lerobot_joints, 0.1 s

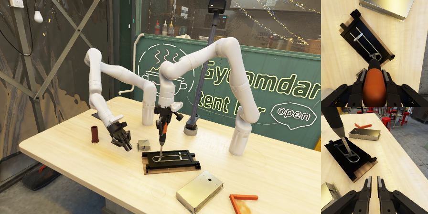R joints -53 63 -56 112 -10 28 105, 492 -216 863, 13 79 -60, 99 -17 0, 12. L joints 57 33 16 78 -9 71 -125, 413 -52 985, 0 0 -100, 100 -8 0, 35. Camera 1173 251 1484, -83 -36 -42, -43 90 8
{"right_j1.pos": -53.5, "right_j2.pos": 63.0, "right_j3.pos": -56.3, "right_j4.pos": 112.4, "right_j5.pos": -10.2, "right_j6.pos": 28.1, "right_j7.pos": 105.2, "right_grip.pos": 14, "left_j1.pos": 56.7, "left_j2.pos": 32.6, "left_j3.pos": 16.3, "left_j4.pos": 78.2, "left_j5.pos": -9.3, "left_j6.pos": 70.5, "left_j7.pos": -125.1, "left_grip.pos": 41}

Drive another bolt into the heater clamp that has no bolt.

{"right_j1.pos": -53.5, "right_j2.pos": 63.0, "right_j3.pos": -56.3, "right_j4.pos": 112.4, "right_j5.pos": -10.2, "right_j6.pos": 28.1, "right_j7.pos": 105.2, "right_grip.pos": 14, "left_j1.pos": 56.7, "left_j2.pos": 32.5, "left_j3.pos": 16.3, "left_j4.pos": 78.4, "left_j5.pos": -9.4, "left_j6.pos": 70.4, "left_j7.pos": -125.1, "left_grip.pos": 30}
